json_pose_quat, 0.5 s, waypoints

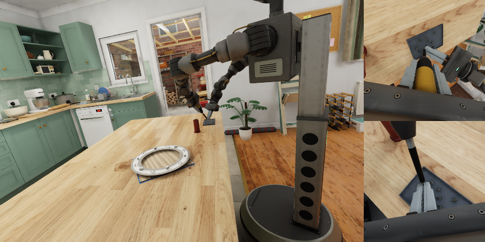R 559 -78 45, 11 60 -80, 98 -18 0, 2. L 575 5 143, -11 -56 -82, 3 -83 56, 30. Base. Camera -186 1061 440, 65 -71 -28, -76 -63 -15
{"right": {"position": [0.559, -0.078, 0.045], "rotation": [0.203, -0.727, -0.607, -0.247], "gripper": 0.002}, "left": {"position": [0.575, 0.005, 0.143], "rotation": [0.294, 0.954, 0.001, -0.056], "gripper": 0.030}, "base": [0.000, 0.000, 0.000]}

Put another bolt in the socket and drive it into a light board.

{"right": {"position": [0.559, -0.075, 0.049], "rotation": [0.207, -0.726, -0.607, -0.249], "gripper": 0.000}, "left": {"position": [0.574, 0.002, 0.141], "rotation": [0.287, 0.956, 0.001, -0.054], "gripper": 0.001}, "base": [0.000, 0.000, 0.001]}
